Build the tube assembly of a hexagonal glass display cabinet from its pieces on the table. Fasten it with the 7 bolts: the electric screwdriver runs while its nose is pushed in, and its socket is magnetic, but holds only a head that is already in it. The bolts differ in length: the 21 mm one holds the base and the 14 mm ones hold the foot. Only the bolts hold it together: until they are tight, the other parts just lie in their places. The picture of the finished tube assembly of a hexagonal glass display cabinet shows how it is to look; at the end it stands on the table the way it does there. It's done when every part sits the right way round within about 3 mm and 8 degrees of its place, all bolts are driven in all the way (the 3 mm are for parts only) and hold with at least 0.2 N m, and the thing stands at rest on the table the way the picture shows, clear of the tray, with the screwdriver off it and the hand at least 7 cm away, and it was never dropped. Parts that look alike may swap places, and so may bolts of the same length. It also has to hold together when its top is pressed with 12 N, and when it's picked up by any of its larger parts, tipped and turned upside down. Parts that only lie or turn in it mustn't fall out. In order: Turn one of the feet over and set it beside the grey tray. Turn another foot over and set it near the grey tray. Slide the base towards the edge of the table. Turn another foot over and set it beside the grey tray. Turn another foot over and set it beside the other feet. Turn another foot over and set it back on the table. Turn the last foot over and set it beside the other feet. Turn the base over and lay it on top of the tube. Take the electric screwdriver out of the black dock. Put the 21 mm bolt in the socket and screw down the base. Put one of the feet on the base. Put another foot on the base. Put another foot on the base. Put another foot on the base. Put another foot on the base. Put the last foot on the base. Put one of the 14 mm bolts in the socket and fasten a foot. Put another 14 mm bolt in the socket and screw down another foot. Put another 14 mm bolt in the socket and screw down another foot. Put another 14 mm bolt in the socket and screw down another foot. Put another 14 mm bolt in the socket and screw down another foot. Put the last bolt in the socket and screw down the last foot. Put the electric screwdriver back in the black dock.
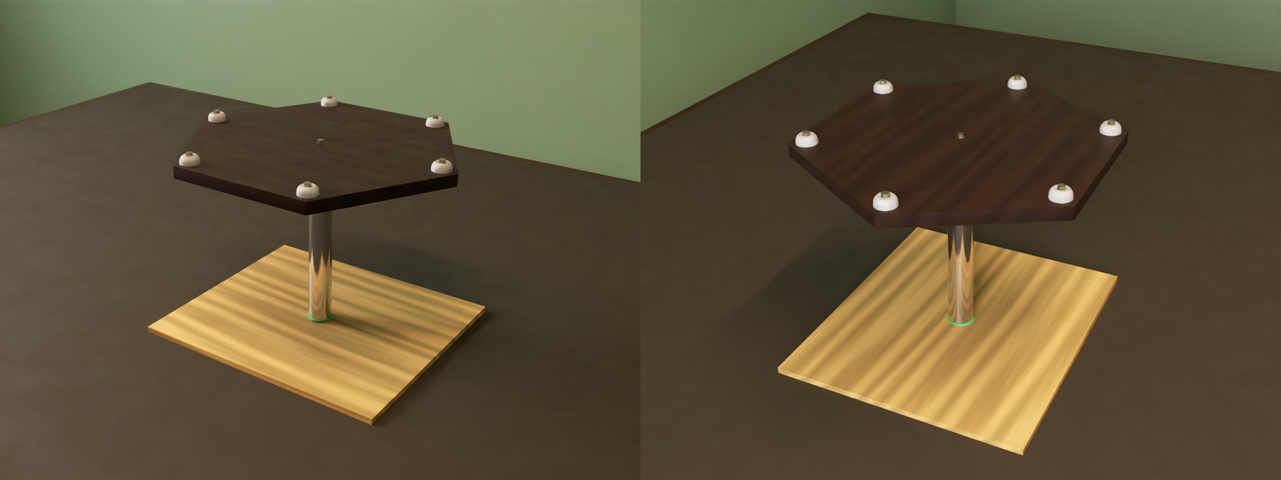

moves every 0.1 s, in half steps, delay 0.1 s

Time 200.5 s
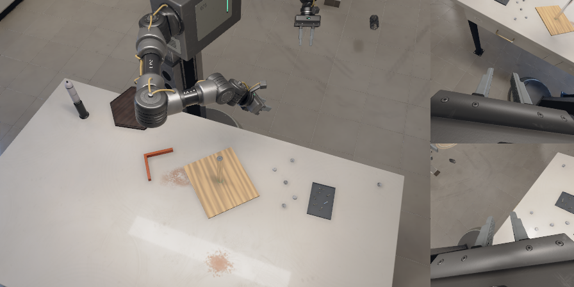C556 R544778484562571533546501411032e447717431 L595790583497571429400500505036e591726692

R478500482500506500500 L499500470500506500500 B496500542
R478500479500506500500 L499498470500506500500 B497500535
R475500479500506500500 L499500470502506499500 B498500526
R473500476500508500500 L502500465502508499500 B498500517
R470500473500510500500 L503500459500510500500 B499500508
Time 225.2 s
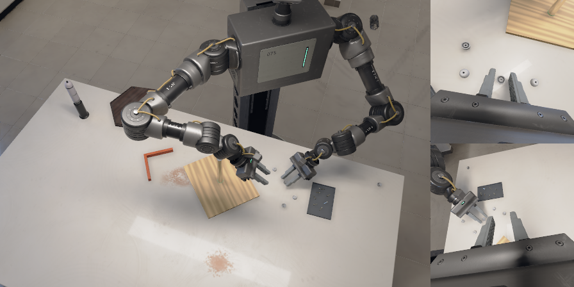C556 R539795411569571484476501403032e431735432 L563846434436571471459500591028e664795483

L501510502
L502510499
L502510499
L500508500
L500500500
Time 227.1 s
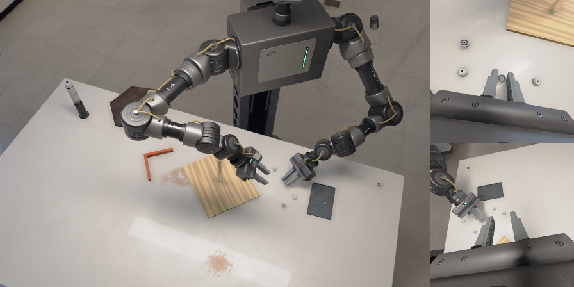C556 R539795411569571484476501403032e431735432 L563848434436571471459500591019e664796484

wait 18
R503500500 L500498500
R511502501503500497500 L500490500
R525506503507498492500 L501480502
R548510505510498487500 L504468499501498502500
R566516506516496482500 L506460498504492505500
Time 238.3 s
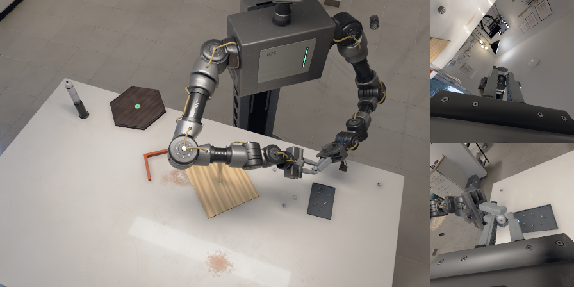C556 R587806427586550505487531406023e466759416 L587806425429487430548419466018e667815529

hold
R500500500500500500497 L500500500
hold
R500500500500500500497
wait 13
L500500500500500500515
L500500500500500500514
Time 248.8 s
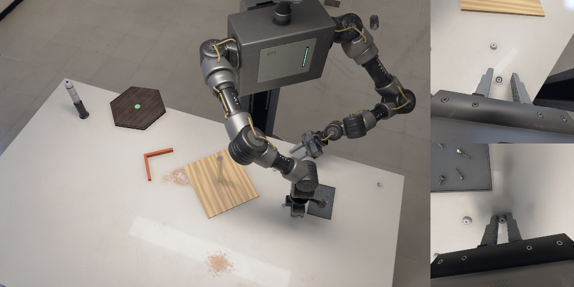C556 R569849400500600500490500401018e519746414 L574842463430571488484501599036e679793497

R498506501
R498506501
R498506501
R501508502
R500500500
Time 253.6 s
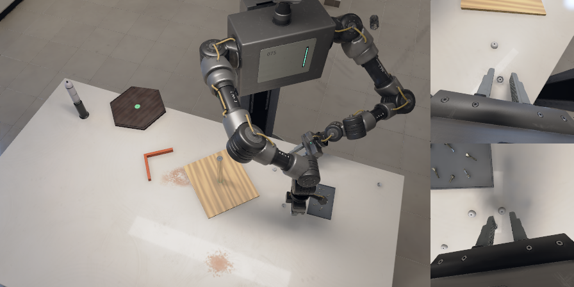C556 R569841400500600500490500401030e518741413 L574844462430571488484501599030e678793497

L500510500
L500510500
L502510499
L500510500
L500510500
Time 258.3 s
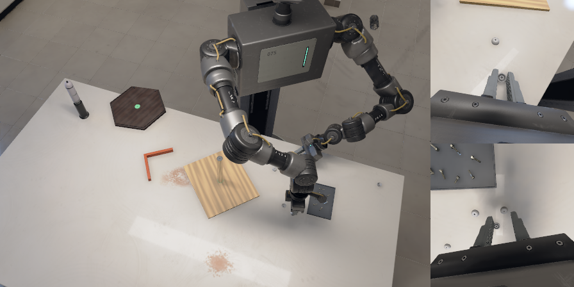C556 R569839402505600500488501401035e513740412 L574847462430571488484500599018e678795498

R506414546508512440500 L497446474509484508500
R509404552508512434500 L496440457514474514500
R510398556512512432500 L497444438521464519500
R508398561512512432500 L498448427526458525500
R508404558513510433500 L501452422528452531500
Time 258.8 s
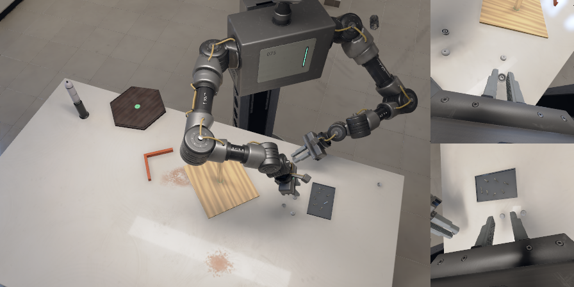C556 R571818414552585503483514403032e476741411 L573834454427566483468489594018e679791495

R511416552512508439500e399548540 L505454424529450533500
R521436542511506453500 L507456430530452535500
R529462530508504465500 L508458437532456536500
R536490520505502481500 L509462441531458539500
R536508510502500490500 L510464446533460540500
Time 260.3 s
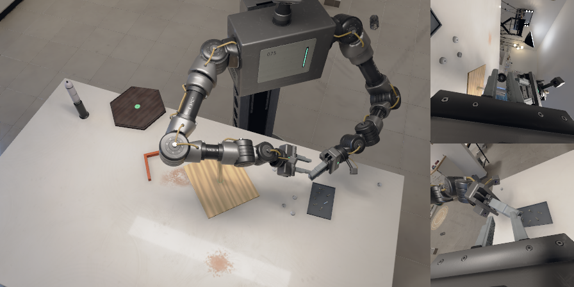C556 R581802427586550505487531406032e459756418 L582810420420513441488401494018e674806513

L531498513530486556500
L529498517528490554500
L522496518523492548500
L511494517520494541500
L497490513513496528500
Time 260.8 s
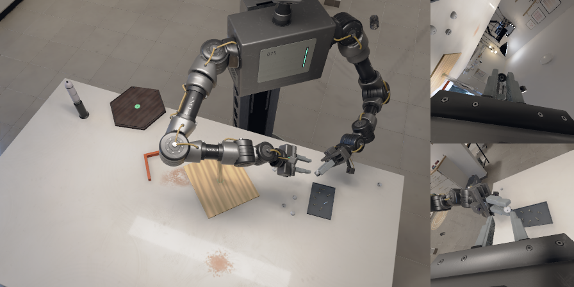C556 R581802427586550505487531406032e459756418 L589809423426494433532409472018e670813527

L488490507507498515500
L486490501502498506500
L487492500
hold
hold
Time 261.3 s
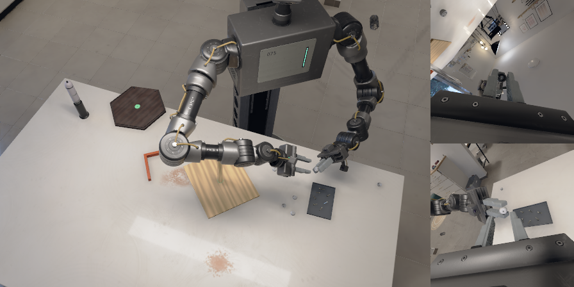C556 R581802427586550505487531406032e459756418 L588807425430487430548419466018e666816530

hold
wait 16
R502500499
R507504499
R514508499
R523514500
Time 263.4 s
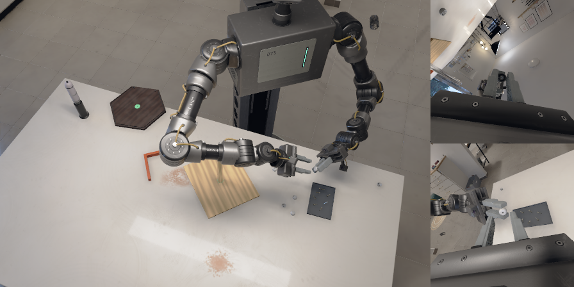C556 R581802427586550505487531406032e459756418 L587806425430487430548419466018e665816530

R527516499
R526514500
R520510499500500500497
R511506501
hold
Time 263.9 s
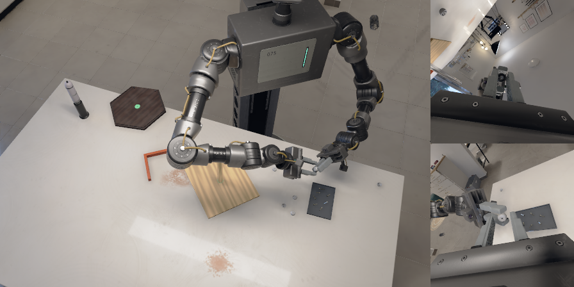C556 R587805426586550505487531406032e465759417 L587806425430487430548419466018e665816530

R500500500500500500497
hold
R500500500500500500497
hold
R500500500500500500497
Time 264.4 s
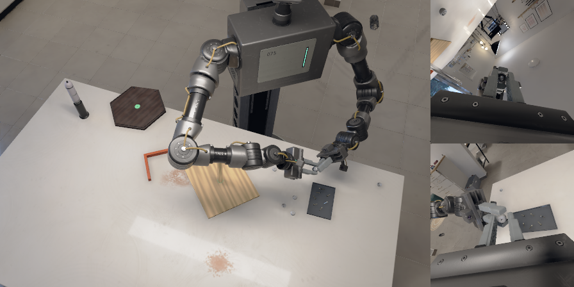C556 R587806426586550505487531406023e466759417 L587806425430487430548419466018e665816530

hold
R500500500500500500497
hold
R500500500500500500497
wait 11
L500498500500500500515
hold
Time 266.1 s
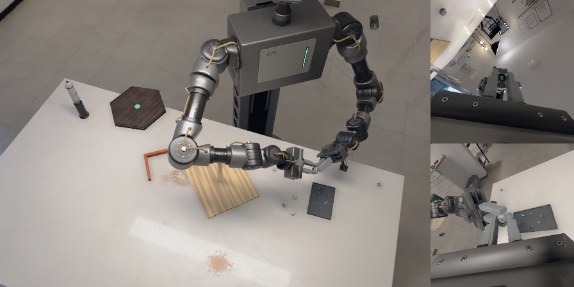C556 R587806426586550505487531406018e466759417 L587807425430488430548419466018e665816530

hold
hold
hold
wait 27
R492496499 L507502505
R485492497498500501500 L516506510
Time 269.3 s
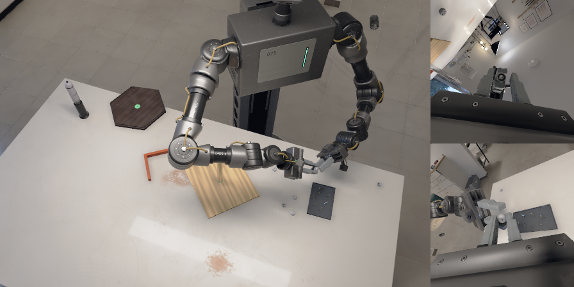C556 R587806426586550505487531406018e466759417 L587806425430488430548419466033e665816530

R473496489498500510500 L534510516499500498500
R464506478497498518500 L552510520498500494500
R459528461494496533500 L566500511492498481500
R459552443489494547500 L568486499488498469500
R462570428488492558500e574430471 L566470480482498455500
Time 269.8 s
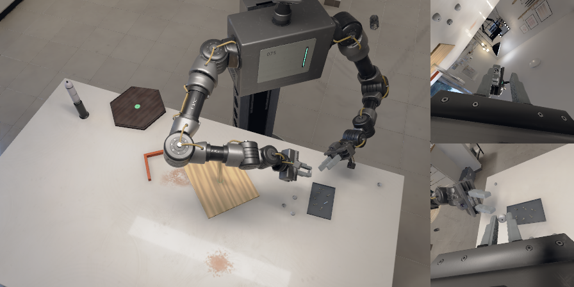C556 R580807422580560504485527405018e464753416 L597808428429490430543416468033e673812535

R463582419489490563500 L560456467476498445500
R463582416489488566500 L558448464473502437500
R463578422490488564500 L557452472474504436500
R464574424492490563500 L555454482474506436500
R465574425492490560500 L554458490474508436500
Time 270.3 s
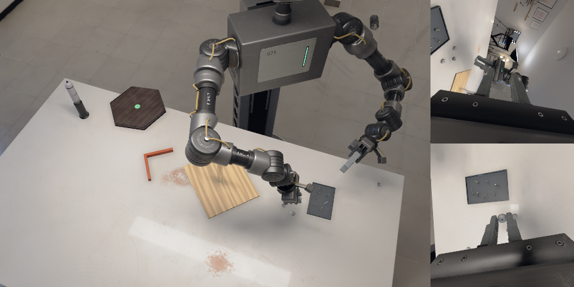C556 R571826403539592503484510402018e487740410 L612798422429509430499401487033e689795527

R473568437493490552500 L550464498475512438500
R479564452494492541500 L548468505478514441500
R489556473496496524500 L547472516479516442500
R494546489498498510500 L546474525478520441500
R497534497 L546476535477524439500
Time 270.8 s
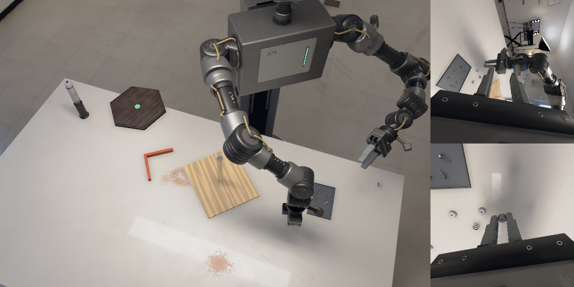C556 R565843389501600501489501401018e516743413 L625789421433532433449415511033e700777523

R497524500 L547480542477526439500
R500514500 L549486551479528439500
L548492556481532441500
L547496565482534443500
L545498572483536444500
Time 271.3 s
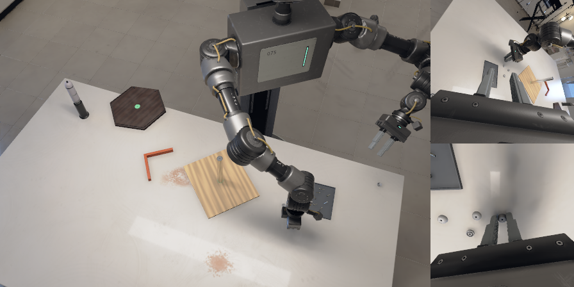C556 R564848389500600500489500401018e518746414 L638785432441553439420456540033e708760528

L539500574485536450500
L534504570489534455500
L525506557492528465500
L516504539495518478500
L506502521498510488500
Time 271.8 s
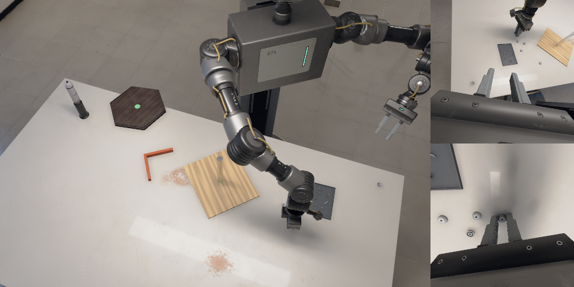C556 R564848389500600500489500401018e518746414 L647785449450569447425496566033e711748539

L502502509
hold
hold
hold
hold
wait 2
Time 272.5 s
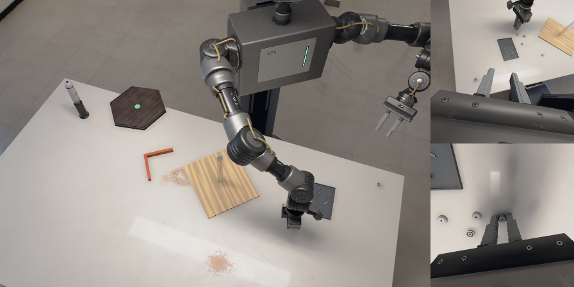C556 R564848389500600500489500401018e518746414 L648785452451571449428501569033e712747540

hold
R498504501
R498508501
R498508501
R500506500
R500506500
R500506500
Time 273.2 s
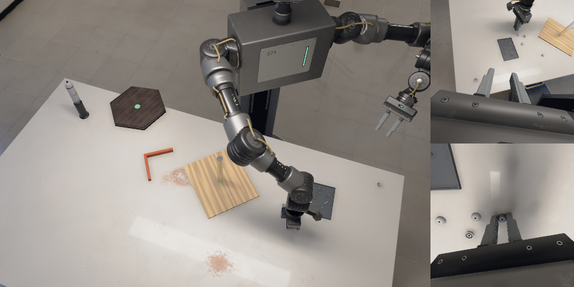C556 R564850389500600500489500401018e518747414 L648785452451571449428501569033e712747540

R500500500
hold
hold
hold
hold
hold
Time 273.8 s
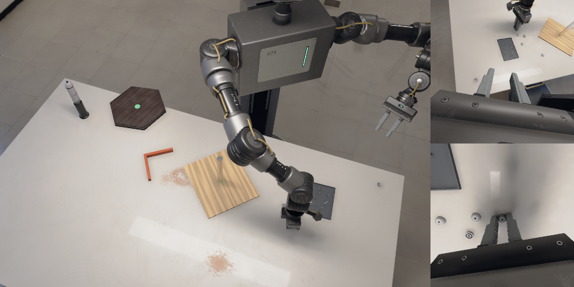C556 R564850389500600500489500401017e518748414 L648785452451571449428501569033e712747540

hold
R500498500
R500498500501500502513
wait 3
R500496500
R500484500
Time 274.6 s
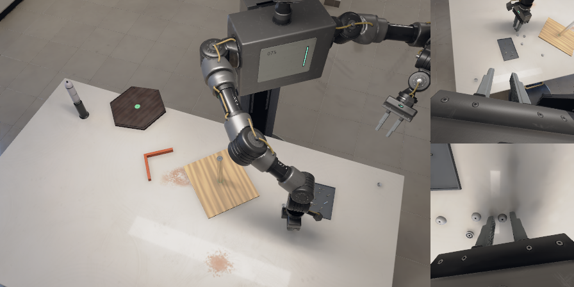C556 R564849389500600501489501401030e519747414 L648785452451571449428501569033e712747540

R501470502
R500454503
R498456501
R500472500
R500492500500500500500
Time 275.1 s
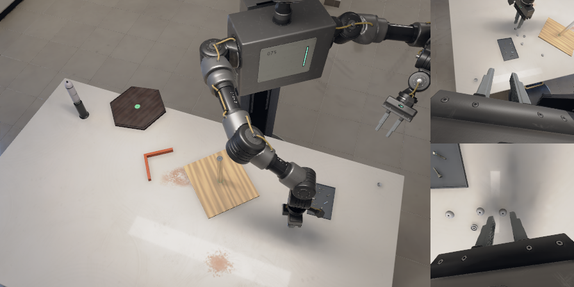C556 R564842389500600500489500401030e517742413 L648785452451571449428501569033e712747540

hold
hold
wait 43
R497496497 L496502498500500500503
R492488493499500496500 L488508494500502500500
R483474485498502494500 L472516487500504500500
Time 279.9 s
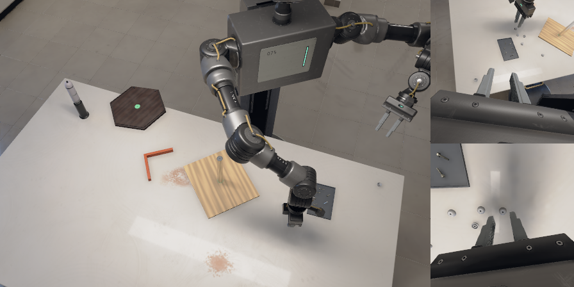C556 R564841389500600500490500401030e517741413 L648785452451571449428501569033e712747540

R474458477497502490500 L451528478500506500500
R462442469497502487500 L434540469502508499500
R450430466498504481500 L422548460502508499500
R441424465497504477500 L416552457500510497500
R432424470496504475500 L412554458499510498500
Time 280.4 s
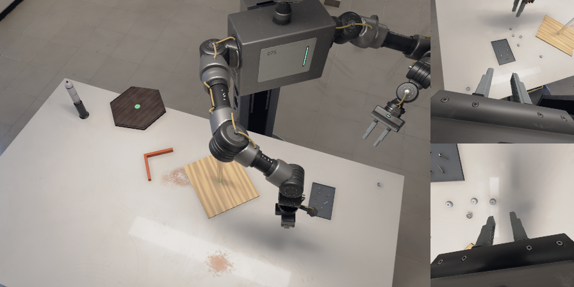C556 R557829383509600497487499401030e501733410 L636793446449571452432500573036e708757525

R427424479496504475500 L410556459500510500500
R426426491497504477500 L409556460500510500500
R428430499497504477500 L410556459500510500500
R423434506496504475500 L409554458500510500500
R418436513496504475500 L410554459500510500500
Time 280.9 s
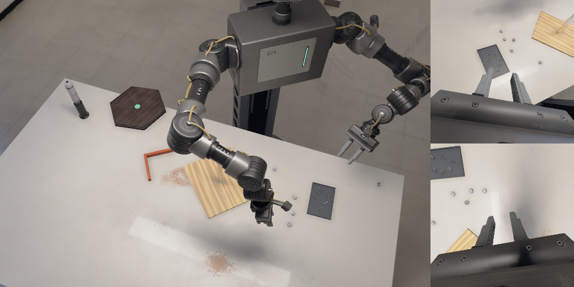C556 R539810378529595493483498401030e468725413 L613807435445571457439500579036e696774503

R414440524497504474500 L416552463499510498500
R414446533497504474500 L420550464499510498500
R416454542497504477500 L419552460500510500500
R417458547498502478500 L416556457500510500500
R416462552498502478500e395510595 L413558452498510501500
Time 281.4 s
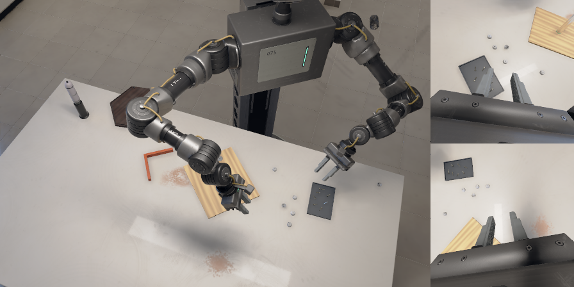C556 R520797384547587488480497402030e435725430 L594819426442572462446501584036e678785488

R414466556498502478500 L411556454498510501500
R415470563498502478500 L412558455498510501500
R419474565498502481500 L416556457498510501500
R431478561499502483500 L425550461498508501500
R446484548500502487500 L438540468500506500500
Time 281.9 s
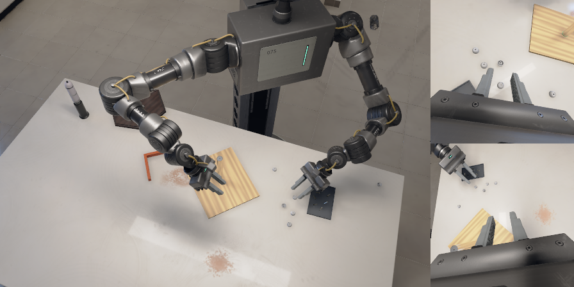C556 R497788400563576484477499403030e410729457 L569836414437571469456500590036e658792478

R462490533501500492500 L458528477500504500500
R478496520501500494500e485518535 L476516486
R490498510 L491508492
hold
hold
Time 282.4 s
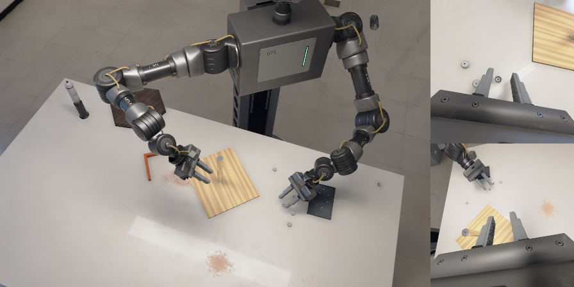C556 R488785408569571483476500403030e403734471 L559843409436571471459500591036e647794473

hold
hold
L500500500500502500500
hold
hold
hold
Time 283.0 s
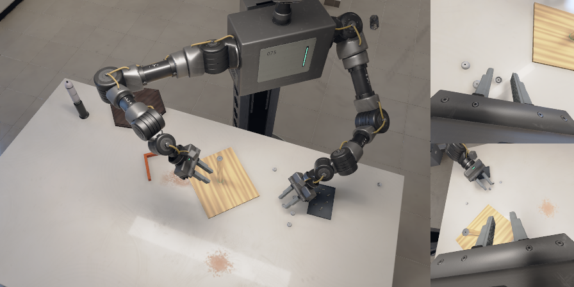C556 R488785408569571483476500403030e403734471 L559842409436571471459500591036e647794472

L501498502
hold
hold
L500500500
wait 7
L500502500500500500496
L502504499
L502508496500500500496
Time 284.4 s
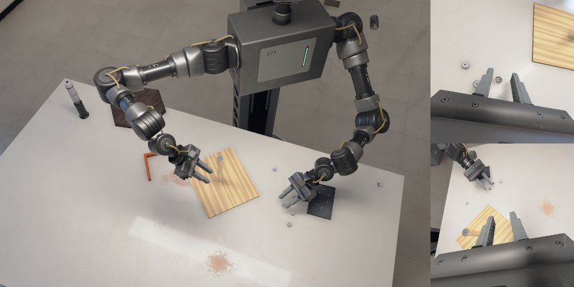C556 R488785408569571483476500403030e404734471 L559842409436571471459500591033e647794472

L502510496500500500496
L502512499
L502512499
L500510500
L500510500
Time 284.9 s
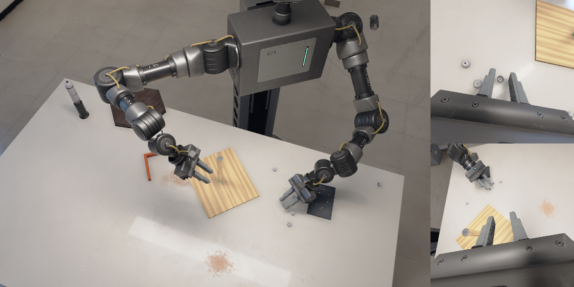C556 R488785408569571483476500403030e404734471 L559845408436571472459500591028e647794472

L501512502
L500512500
L502508499
L502506499
L502508499
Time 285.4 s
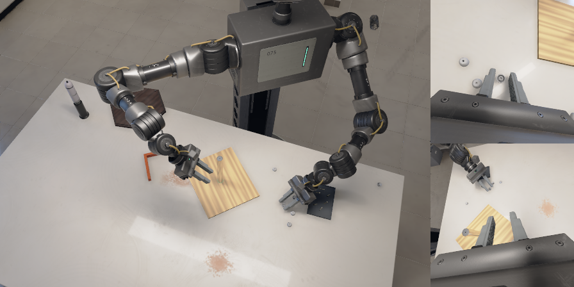C556 R488785408569571483476500403030e404734471 L559848408436571472459500591028e646795473

L500508500
L500506500
L500500500
hold
hold
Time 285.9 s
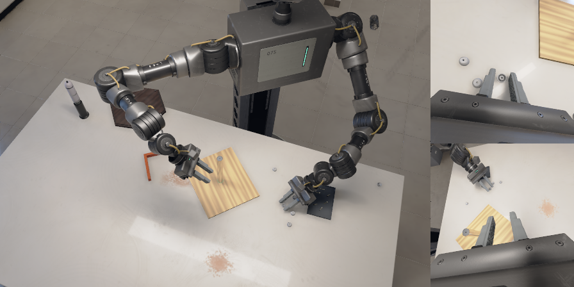C556 R488785408569571483476500403030e404734471 L559848408436571471459500591028e646795473

hold
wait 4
L500500500500500500496
hold
L500500500500500500496
L500498500500500500496
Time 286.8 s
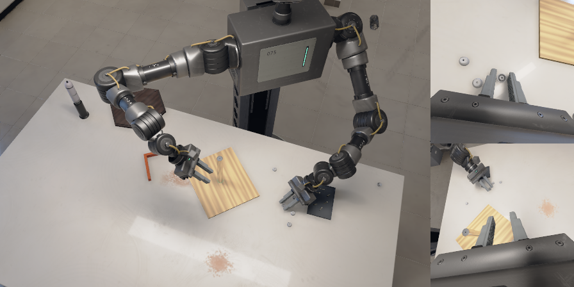C556 R488785408569571483476500403030e404734471 L559848408436571472459500591023e646795473

L500498500500500500496
L500500500498500501496
L500500500498500501496
L501500502500500500500
L501500502500500500496
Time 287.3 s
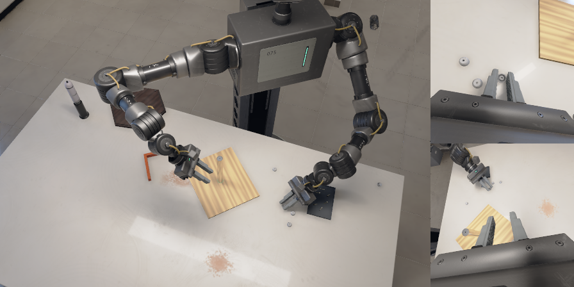C556 R488785408569571483476500403030e404734471 L559848408436571471459500591018e646795473

L500500500
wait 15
R502500499500500500505
R507498497 L501492502
R519494492502500499500 L501484502
R540490483503500497500 L501470502501498502500
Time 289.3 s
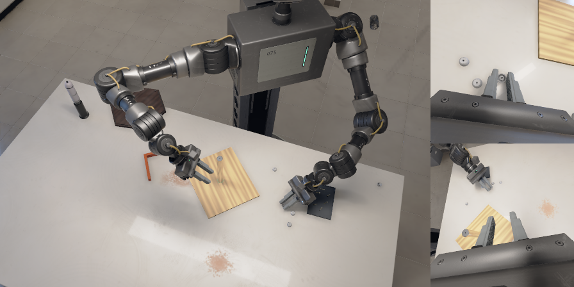C556 R489785407569571483476500403035e404734470 L559847408436571471459500591018e646795473

R561486474503500495497 L504458502503494503500
R580484469505498493500 L508452504506488508500
R590482468507498492500 L513456507510480515500
R603484471508498491500 L519462511517468527500
R610486478508498491500 L526468513522460536500
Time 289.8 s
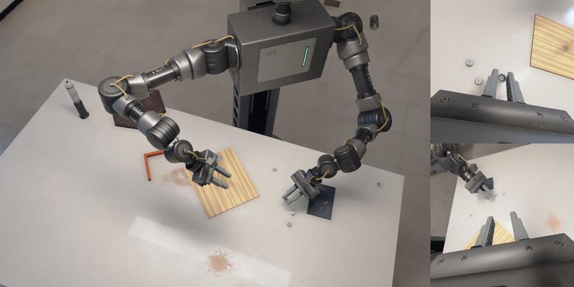C556 R506781400572568487477506403032e411731456 L561837409434568468450492586018e650794474

R612492486508498491500e558490425 L528472513525456541500
R607496496507498489500 L528472513528456544500e521546570
R603504507507498489500 L530472515531456547500
R603510517508498488500 L531470516529458549500
R599518528510498490500 L529474517529462549500
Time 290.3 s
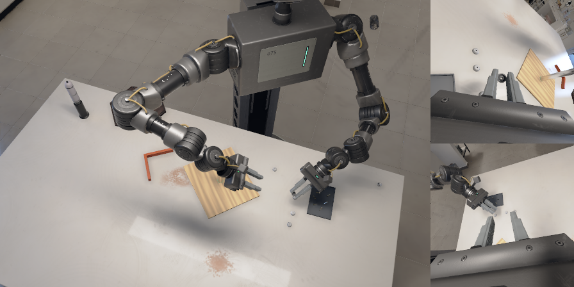C556 R533781398578562493480515403032e425728438 L568830412427551455433452556018e657804490

R596520536510498490500 L531472516530464550500
R592526547508498491500 L529472517530468553500
R586532559508498491500 L529474517529470551500
R580534567507498489500 L529474517529474551500
R572536570507498489500 L529474517531476555500
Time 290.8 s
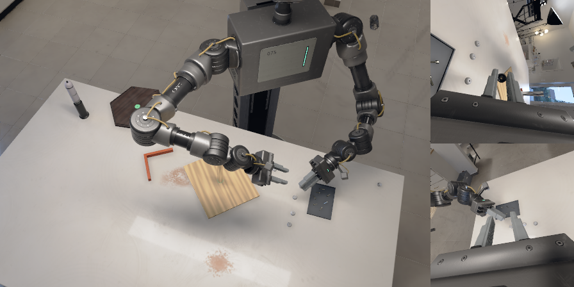C556 R557787409583556500483524404032e439735426 L576823417423531444451415521018e659813507

R567538570508498491500 L531474516532478559500
R562540563508498494500 L531474516532480559500
R557540552506498495500e551542480 L534474519529482559500
R551536538 L536472520531484560500
R543530524 L535470518529488561500
